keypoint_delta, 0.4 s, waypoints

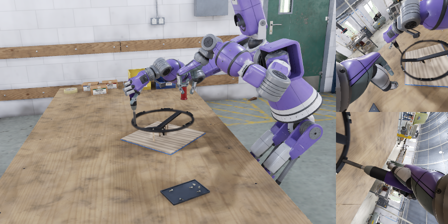R -226 393 1456, -90 40 18, -18 5 -98, 0, tips 66 95 79, 21 40 86, 4 31 74, -12 25 56. L 66 365 1342, 0 100 0, 99 0 -13, 11, tips 15 -28 125, 15 -65 125, 7 -43 74, -10 -40 66. Base. Camera 646, -1 32 95, 100 4 0

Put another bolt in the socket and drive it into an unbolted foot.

R500505501500499500500500500t498500502i500500493m501503492r501504495 L499500500505500499496500500t499501500i500501499m500500500r500500500 B501500500
